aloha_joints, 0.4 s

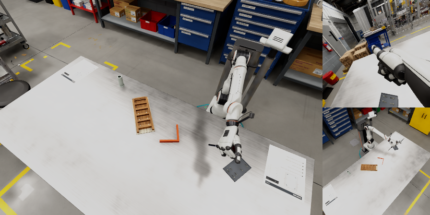R joints -12 -14 117 39 15 16, 638 222 948, 39 75 -53, 90 -43 6, 0, tips 92 136 113, 31 53 86, 8 51 78, -17 52 68, -40 56 88. Torso joints 179. Base. Camera 1151 51 1847, -54 -32 -78, -51 86 0
[-0.209, -0.242, 2.049, 0.688, 0.268, 0.283, 0.00, 0.092, 0.136, 0.113, 0.031, 0.053, 0.086, 0.008, 0.051, 0.078, -0.017, 0.052, 0.068, -0.040, 0.056, 0.088, 0.179, 0.000, 0.000, 0.000]

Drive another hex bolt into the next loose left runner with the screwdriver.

[-0.368, -0.141, 1.943, 0.022, 0.306, 0.897, 0.00, 0.091, 0.136, 0.113, 0.031, 0.057, 0.083, 0.008, 0.054, 0.078, -0.017, 0.053, 0.067, -0.040, 0.057, 0.086, 0.179, 0.000, 0.000, 0.000]
